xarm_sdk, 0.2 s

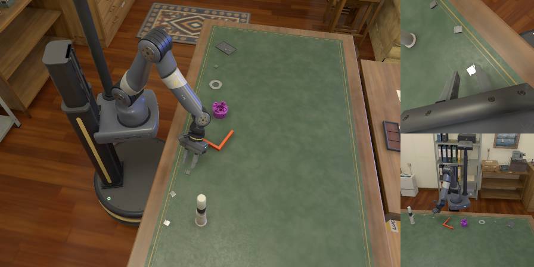R 299 -316 63, -29 -45 -84, -74 66 -10, 33. Base. Camera 256 -999 1205, 8 59 -80, 99 -13 0
arm.set_servo_cartesian([299.1, -316.0, 63.4, -173.3, -31.9, -135.1])
arm.set_gripper_position(256)
base.move(0.0, 0.0, 0.0)

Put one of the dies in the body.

arm.set_servo_cartesian([296.8, -311.2, 50.4, -177.1, -37.5, -121.2])
